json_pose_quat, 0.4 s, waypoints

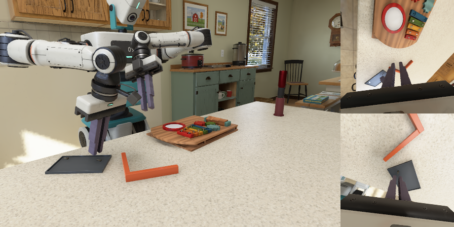R 454 -330 41, -33 -10 -94, 31 -95 -1, 8. L 444 -138 132, 49 -27 -83, 82 46 34, 15. Base. Camera 1026 -543 283, -73 63 -25, 66 75 -2
{"right": {"position": [0.454, -0.330, 0.041], "rotation": [0.023, 0.973, 0.153, -0.174], "gripper": 0.008}, "left": {"position": [0.444, -0.138, 0.132], "rotation": [0.291, 0.520, 0.802, 0.023], "gripper": 0.015}, "base": [0.000, 0.000, 0.000]}

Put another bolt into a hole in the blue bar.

{"right": {"position": [0.454, -0.330, 0.017], "rotation": [0.026, 0.972, 0.158, -0.169], "gripper": 0.009}, "left": {"gripper": 0.016}}
